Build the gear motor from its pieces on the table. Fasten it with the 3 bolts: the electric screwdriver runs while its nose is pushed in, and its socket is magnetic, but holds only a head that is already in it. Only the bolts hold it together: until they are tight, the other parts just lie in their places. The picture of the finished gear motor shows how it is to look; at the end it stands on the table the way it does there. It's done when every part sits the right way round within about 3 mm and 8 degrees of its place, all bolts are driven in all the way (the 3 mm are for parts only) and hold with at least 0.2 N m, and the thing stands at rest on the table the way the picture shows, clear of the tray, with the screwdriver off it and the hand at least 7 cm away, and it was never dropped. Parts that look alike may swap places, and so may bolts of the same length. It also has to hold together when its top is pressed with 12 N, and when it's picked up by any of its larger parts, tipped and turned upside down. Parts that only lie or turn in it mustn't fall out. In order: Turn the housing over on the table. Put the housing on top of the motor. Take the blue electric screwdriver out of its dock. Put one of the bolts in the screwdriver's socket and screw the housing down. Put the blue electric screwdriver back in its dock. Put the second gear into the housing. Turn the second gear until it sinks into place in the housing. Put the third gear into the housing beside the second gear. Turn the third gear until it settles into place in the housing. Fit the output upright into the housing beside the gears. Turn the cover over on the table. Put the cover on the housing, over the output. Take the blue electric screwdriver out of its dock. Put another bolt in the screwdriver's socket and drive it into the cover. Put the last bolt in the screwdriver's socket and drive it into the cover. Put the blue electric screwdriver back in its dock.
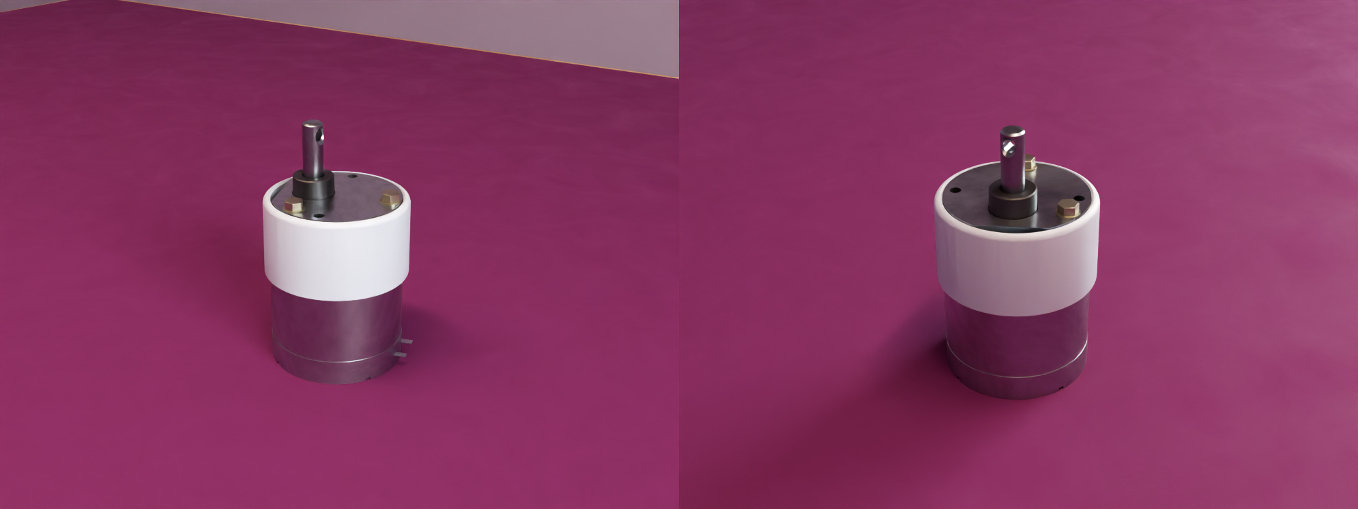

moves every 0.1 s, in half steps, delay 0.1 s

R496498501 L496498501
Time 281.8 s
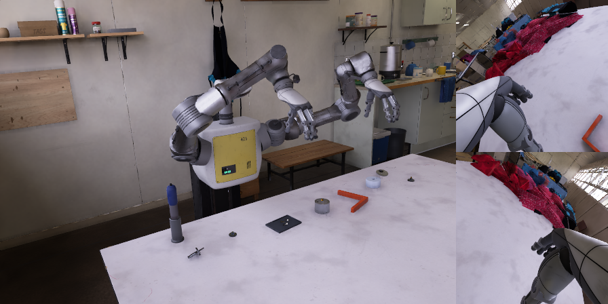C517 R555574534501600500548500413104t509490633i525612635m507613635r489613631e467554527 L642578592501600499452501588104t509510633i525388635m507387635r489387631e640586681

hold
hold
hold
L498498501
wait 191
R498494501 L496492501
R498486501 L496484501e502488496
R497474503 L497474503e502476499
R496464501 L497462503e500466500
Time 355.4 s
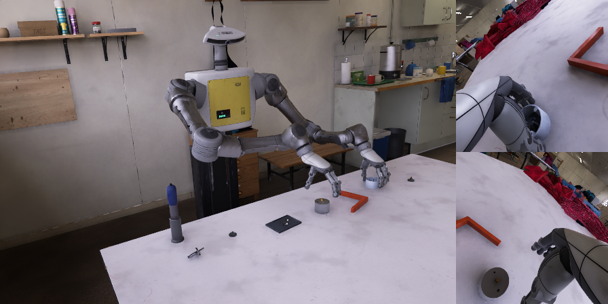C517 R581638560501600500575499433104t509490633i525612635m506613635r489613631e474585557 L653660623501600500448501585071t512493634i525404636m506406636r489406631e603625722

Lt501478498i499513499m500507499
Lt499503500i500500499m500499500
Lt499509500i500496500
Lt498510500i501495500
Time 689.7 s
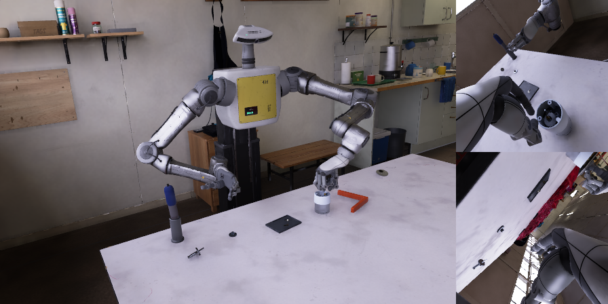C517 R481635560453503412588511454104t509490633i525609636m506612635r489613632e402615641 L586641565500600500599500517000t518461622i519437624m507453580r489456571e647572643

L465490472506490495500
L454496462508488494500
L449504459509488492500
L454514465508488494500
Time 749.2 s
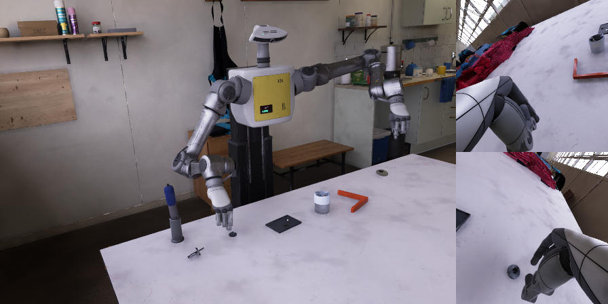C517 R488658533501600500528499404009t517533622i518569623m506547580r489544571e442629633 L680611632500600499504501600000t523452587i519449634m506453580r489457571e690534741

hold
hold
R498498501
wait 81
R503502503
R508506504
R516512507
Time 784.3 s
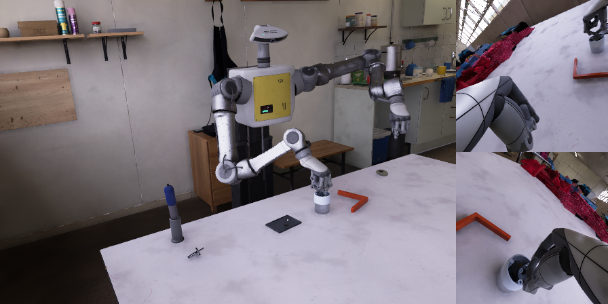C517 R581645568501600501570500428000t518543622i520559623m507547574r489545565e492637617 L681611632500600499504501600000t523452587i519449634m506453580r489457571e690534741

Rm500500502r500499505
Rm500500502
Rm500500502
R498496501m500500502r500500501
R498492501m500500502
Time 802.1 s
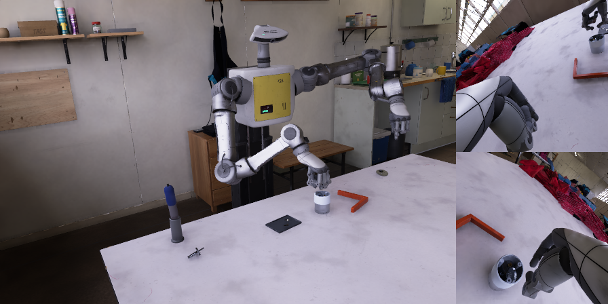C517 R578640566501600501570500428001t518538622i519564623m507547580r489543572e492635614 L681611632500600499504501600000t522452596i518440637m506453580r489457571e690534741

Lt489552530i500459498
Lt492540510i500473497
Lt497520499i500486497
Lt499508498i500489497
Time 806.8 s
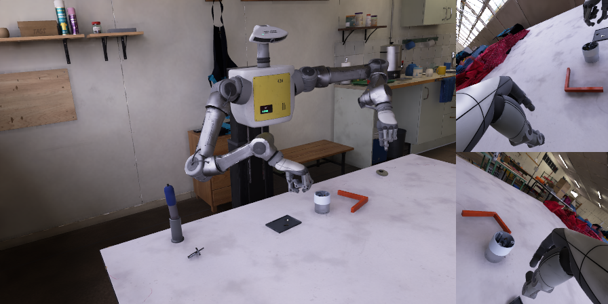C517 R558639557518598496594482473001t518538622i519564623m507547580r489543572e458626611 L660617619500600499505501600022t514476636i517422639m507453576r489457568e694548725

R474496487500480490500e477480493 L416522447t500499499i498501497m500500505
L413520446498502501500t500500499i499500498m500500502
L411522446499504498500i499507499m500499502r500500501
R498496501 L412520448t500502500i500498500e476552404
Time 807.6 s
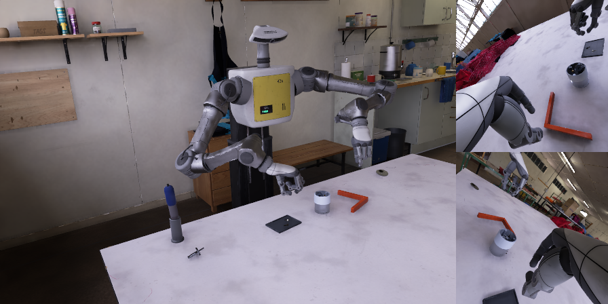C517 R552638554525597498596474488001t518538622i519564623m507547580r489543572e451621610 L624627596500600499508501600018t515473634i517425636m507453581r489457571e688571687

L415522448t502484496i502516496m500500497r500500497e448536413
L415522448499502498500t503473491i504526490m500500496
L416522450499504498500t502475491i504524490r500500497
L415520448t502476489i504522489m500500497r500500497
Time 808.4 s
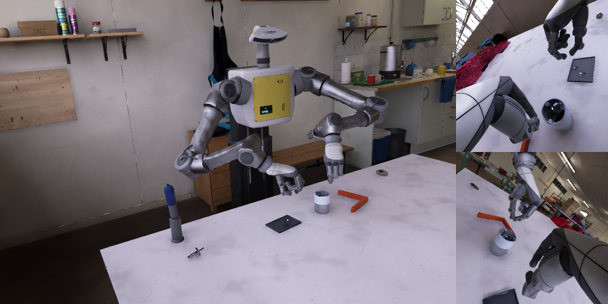C517 R552638554525597498596474488001t518538622i519564623m507547580r489543572e451621610 L590636574501600500511500599000t518455630i519444631m507453574r489457565e664585655

L478506489t500489496i501511496m500500497r500499497
Lt498511504i498489504m500500503r500500503
Lm500502505r500500508
Lm500502505
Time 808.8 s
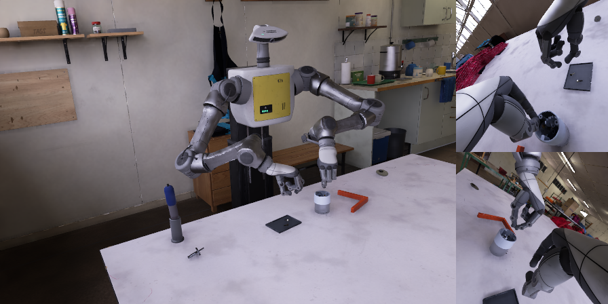C517 R552639554526597498596474488001t518538622i519564623m507547580r489543572e451621610 L584638570500600499512501599000t518456631i518444632m507453572r489456563e659586651

Lm500501504r500501505
Lt500501500
hold
Lm499499502
hold
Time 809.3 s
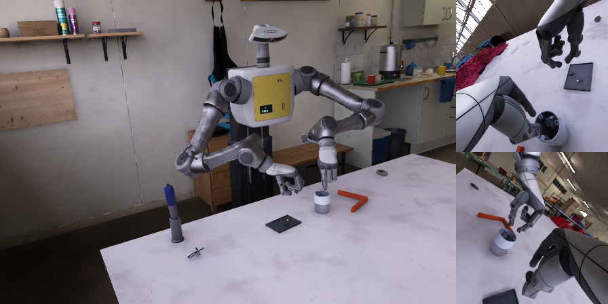C517 R552638554526597498596474488001t518538622i519564623m507547580r489543572e451621610 L585638570500600499512501599005t516465634i517433636m507454579r489457571e659586651

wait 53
L498500501
L494504502
L490508503i500501500
L487510503499498498500
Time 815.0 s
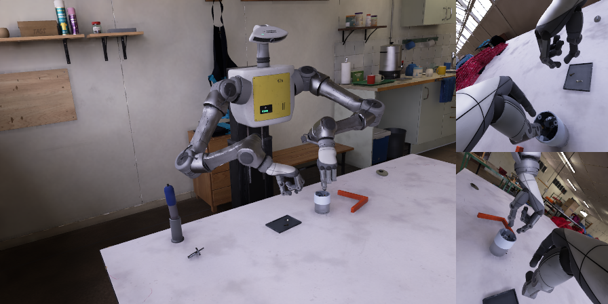C517 R552638554526597498596474488001t518538622i519564623m507547580r489543572e451621610 L584638570500600499512501599006t516465634i517433636m506453580r489457571e658586651

L484512503t500499500
L481512502498498501500
L487512503
L494510502
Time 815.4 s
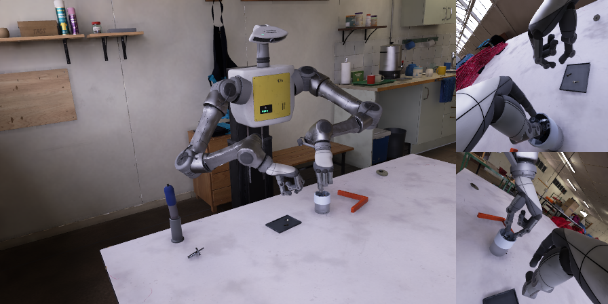C517 R552638554526597498596474488001t518538622i519564623m507547580r489543572e451621610 L580641570500600499510501599004t516464634i517434636m506453580r489457571e656589650

L500510503
L500510503
L500510503
L500508503
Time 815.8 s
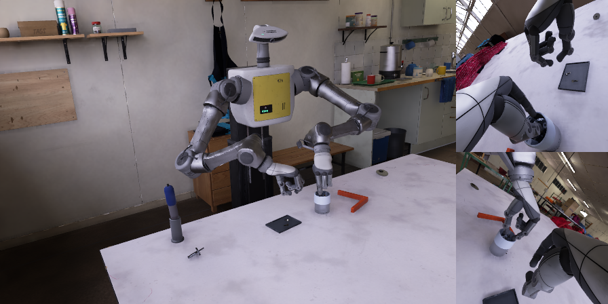C517 R552638554526597498596474488001t518538622i519564623m507547580r489543572e451621610 L580644570500600499510501599004t516464634i517434636m506453580r489457571e655591650

hold
hold
Lt500498500i500501500
hold
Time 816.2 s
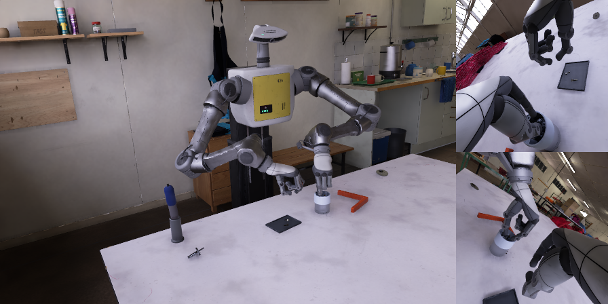C517 R552638554526597498596474488001t518538622i519564623m507547580r489543572e451621610 L580644570500600499510501599004t516465634i517435635m506453580r489457571e654592650

Lt501492498i501507498m500500499r500499499
Lt501484495i502514495m501500497r500500497
Lt502480493i503518493m501500496r500500497
Lt501483494r500500497
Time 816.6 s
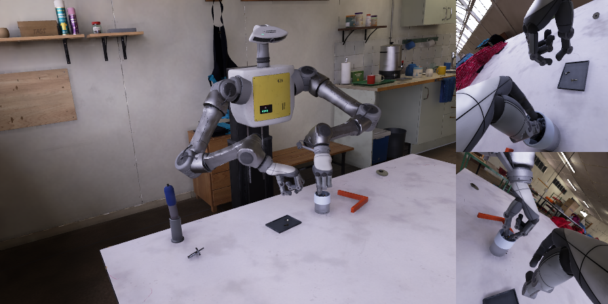C517 R552638554526597498596474488001t518538622i519564623m507547580r489543572e451621610 L580644571500600499510501599000t517461634i518443633m507453578r489457569e654592650

Lt501482493m500500497r500500497
Lt502482493m500500497r500500497
Lt502481493m500500497r500500497
Lt502482494m500500497r500499497
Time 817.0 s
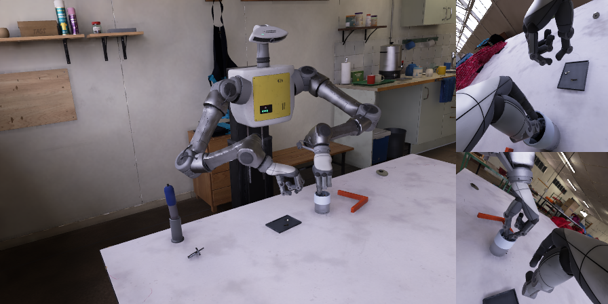C517 R552638554526597498596474488001t518538622i519564623m507547580r489543572e451621610 L580644571500600499510501599000t517461634i518444633m507453574r489457565e654592650

Lt502482494m500500497r500499497
Lt502482494m500500497r500499497
Lt502482493m500500497r500499498
Lt502482493m500499497
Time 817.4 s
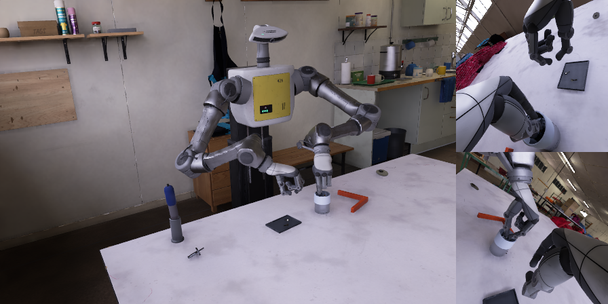C517 R552638554526597498596474488001t518538622i519564623m507547580r489543572e451621610 L580644571500600499510501599000t517460634i518444633m507453571r489455562e654592650

Lt502482493r500498499
L501498502t502482493
L501496502t502482493m500499499
L500492500t502482493
L498490501t502482493
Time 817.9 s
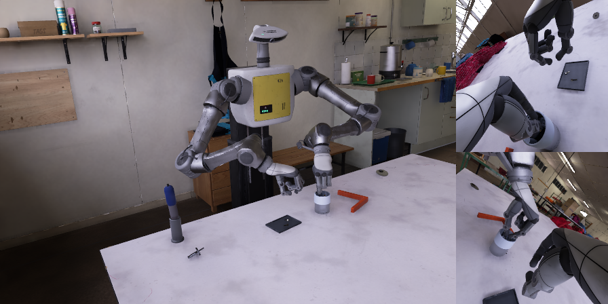C517 R552639554526597498596474488001t518538622i519564623m507547580r489543572e451621610 L580644571500600499510501599000t517460634i518444633m507451568r489453560e655592650

L500486503t502482493i502512495
L500482503t502482493
L501478502t501486495
L501474502t501486495e504480492
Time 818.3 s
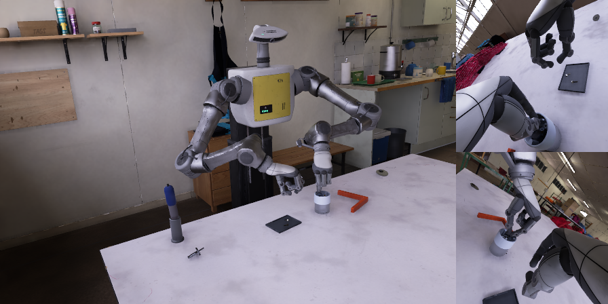C517 R552638554526597498596474488001t518538622i519564623m507547580r489543572e451621610 L580642571500600499510501599000t518456632i519446632m507451568r489453560e655591650

L500498503t501486495
Lt501486495
L501508504t501486494
Lt501486494i502511495
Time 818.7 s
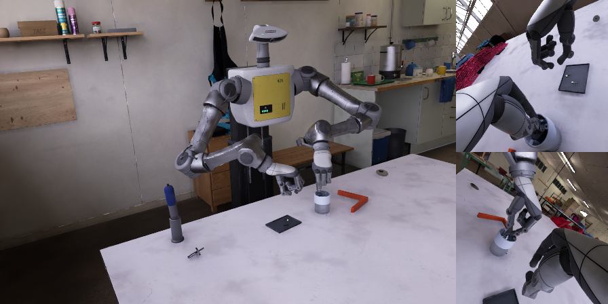C517 R552639554526597498596474488001t518538622i519564623m507547580r489543572e451621610 L580641571500600499510501599000t518455633i518446633m507451568r489453560e655589649

Lt501486494
Lt501486494
L501498502t501486494
L501492502t501486494
L503484503t501486494
L501478504t501486494
L500476503t501486494
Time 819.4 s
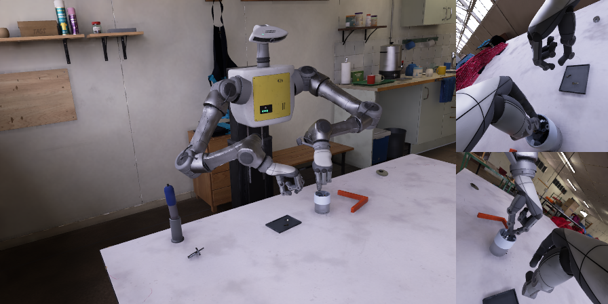C517 R552638554526597498596474488001t518538622i519564623m507547580r489543572e451621610 L580640571500600499510501599000t518455632i518446633m507451568r489453560e655589649

L501478502t501486494
L501484502t501486494
L501490504t501486494
Lt501486495
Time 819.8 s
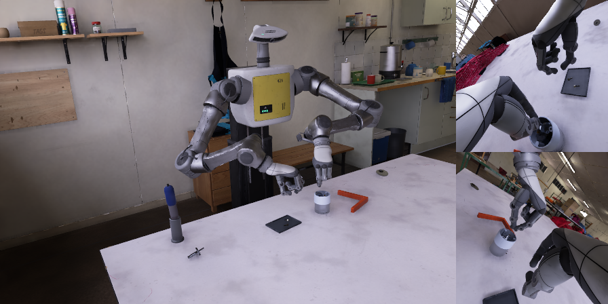C517 R552638554526597498596474488001t518538622i519564623m507547580r489543572e451621610 L580636571500600498510502599000t518455632i518446633m507451568r489453560e656587649

Lt501486495
Lt501486494
Lt501486494
Lt501486494i502512495
Lt501486494
Lt501486494
Lt501486494
Lt501486494
Lt501486494
Lt501486494
Lt501486494
Lt501486494
Lt501486494
Lt501486494
Lt501486494
Lt501486494
Lt501486494
Lt501486494
Lt501486494
Lt501486494
Lt501485494
Lt501485495
Lt501485495
Lt501485494
Lt501485494
Lt501485494
Lt501485494
Lt501485494
Lt501485494
Lt501485494
Lt501485494
Lt501485494
Lt501485494
Lt501485494
Lt501485494
Lt501485494
Lt501485494
Lt501485494
Lt501485494
Lt501485494
Lt501485494
Lt501485494
Lt501485494
Lt501485494
Lt501485494
Lt501485494
Lt501485494
Lt501485494
Lt501485494
Lt501485494
Lt501485494
Lt501485494
Lt501485494
Lt501485494
Lt501485494
Lt501485494
Lt501485494
Lt501485494
Lt501485494
Lt501485494
Lt501485494
Lt501485494
Lt501485494
Lt501485494
Lt501485494
Lt501485494
Lt501485494
Lt501485494
Lt501485494
Lt501485494
Lt501485494
Lt501485494
Lt501485494
Lt501485494
Lt501485494
Lt501485494
Lt501485494
Lt501485494
Lt501485494
Lt501485494
Lt501485494
Lt501485494
Lt501485494
Lt501485494
Lt501485494
Lt501485494
Lt501485494
Lt501485494
Lt501485494
Lt501485494
Lt501485494
Lt501485494
Lt501485494
Lt501485494
Lt501485494
Lt501485494
Lt501485494
Lt501485494
Lt501485494
Lt501485494
Lt501485494
Lt501485494
Lt501485494
Lt501485494
Lt501485494
Lt501485494
Lt501485494
Lt501485494
Lt501485494
Lt501485494
Lt501485494
Lt501485494
Lt501485494
Lt501485494
Lt501485494
Lt501485494
Lt501485494
Lt501485494
Lt501485494
Lt501485494
Lt501485494
Lt501485494
Lt501485494
Lt501485494
Lt501485494
Lt501485494
Lt501485494
Lt501485494
Lt501485494
Lt501485494
Lt501485494
Lt501485494
Lt501485494
Lt501485494
Lt501485494
Lt501485494
Lt501485494
Lt501485494
Lt501485494
Lt501485494
Lt501485494
Lt501485494
Lt501485494
Lt501485494
Lt501485494
Lt501485494
Lt501485494
Lt501485494
Lt501485494
Lt501485494
Lt501485494
Lt501485494
Lt501485494
Lt501485494
Lt501485494
Lt501485494
Lt501485494
Lt501485494
Lt501485494
Lt501485494
Lt501485494
Lt501485494
Lt501485494
Lt501485494
Lt501485494
Lt501485494
Lt501485494
Lt501485494
Lt501485494
Lt501485494
Lt501485494
Lt501485494
Lt501485494
Lt501485494
Lt501485494
Lt501485494
Lt501485494
Lt501485494
Lt501485494
Lt501485494
Lt501485494
Lt501485494
Lt501485494
Lt501485494
L501500502502500499500t501489496i502509497m500500499r499500499
L500504500504500499500t501486494i502511495
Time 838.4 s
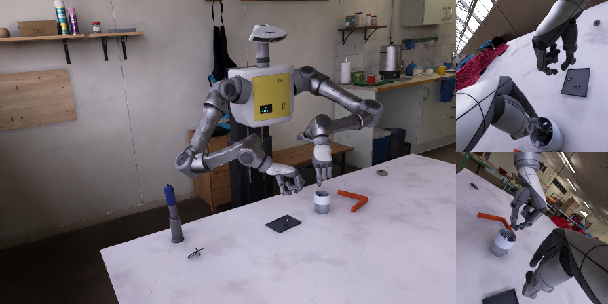C517 R552638554526597498596474488001t518538622i519564623m507547580r489543572e451621610 L580636571500600499510501599000t518455633i518446633m507451568r489453560e656586649

L500508497510502500500t501488495i502510496m500500501r500500501
L500514497514502499500t500494498i500503499m499501506r500502505
L502516496516504497500t499504501i499494502m499501508r501503510
L500518497516504497500t499507501i498491502m499501511r500501508
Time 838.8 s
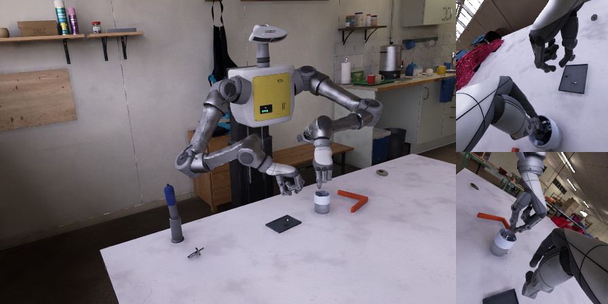C517 R552638554526597498596474488001t518538622i519564623m507547580r489543572e451621610 L580638570501600507511493599000t518456633i519445634m507452570r489455563e655585647

L500516497514502499500t499507501i499491502m500501508r500501506
L500514497512502498500i499494501m500501504r500501503
L502514499507502499500m500500502r500501502
L500512503
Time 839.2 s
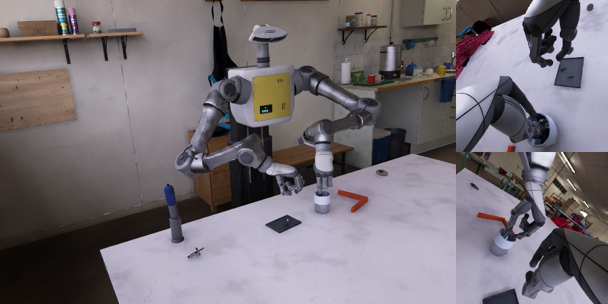C517 R552638554526597498596474488001t518538622i519564623m507547580r489543572e451621610 L580642569503599516514483598002t516463634i517436636m507453580r489457571e652583644

L501510504
L501508504
L501508504
L501508504
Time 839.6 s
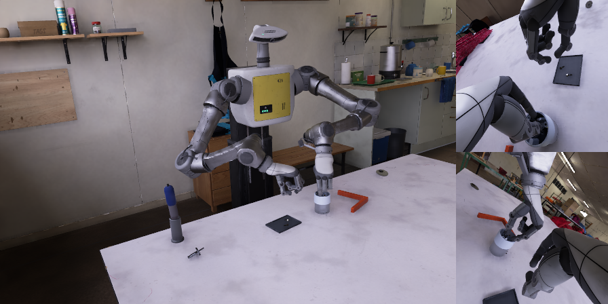C517 R552638554526597498596474488001t518538622i519564623m507547580r489543572e451621610 L580644570503599517514483598002t516463634i517437635m506453580r489457571e651584644

L501508504
Li499496501
L500502503i499496501
Lt501498500i500499501
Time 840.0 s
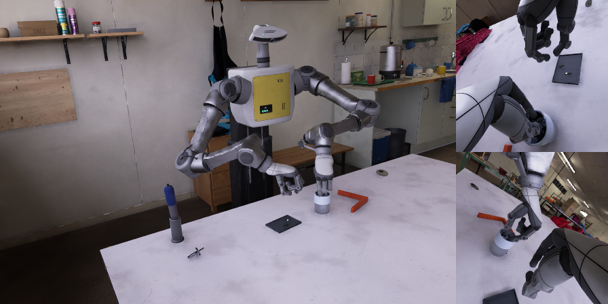C517 R552638554526597498596474488001t518538622i519564623m507547580r489543572e451621610 L580645570503599517514483598002t516464634i517438635m506453580r489457571e651585644

Lt500497499i500501500
Lt501491498i501507498m500500498r500500498
Lt501484495i502513495m500500496r500500497
Lt501485495r500500497
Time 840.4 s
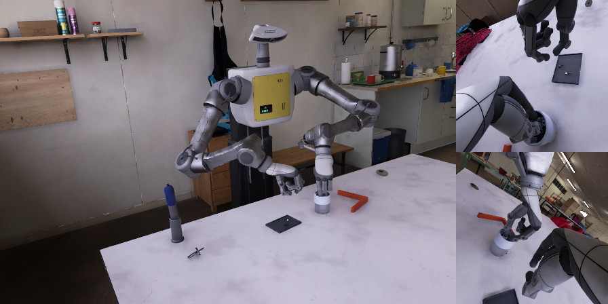C517 R552638554526597498596474488001t518538622i519564623m507547580r489543572e451621610 L580645570503599517514483598000t516462634i518441635m506453579r489457570e651585644

Lt501484494i502511495m500500497r500500497
Lt501483494i502511495m500500497r500500497
L501502502t501483494i502512495m500500497r500500497
Lt501483494m500500497r500499497
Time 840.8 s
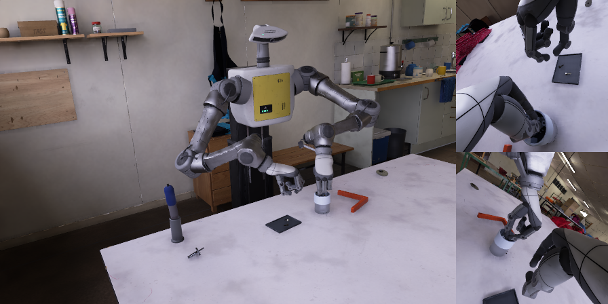C517 R552638554526597498596474488001t518538622i519564623m507547580r489543572e451621610 L580645570503599517514483598000t517460633i518444633m507453575r489456566e651585644

Lt501482494m500500497r500499497
Lt501482494i502512495m500500497r500499497
Lt501482494m500500497r500499497
Lt501482493m500500497
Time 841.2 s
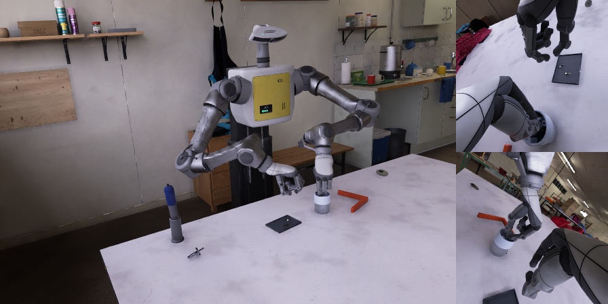C517 R552638554526597498596474488001t518538622i519564623m507547580r489543572e451621610 L580645570503599517514483598000t517459634i518445633m507452572r489455563e651585644

Lt501482493m500500497r500499498
Lt501482493m500499498r500499499
Lt501482493m500499498
Lt501482493
Lt501482493
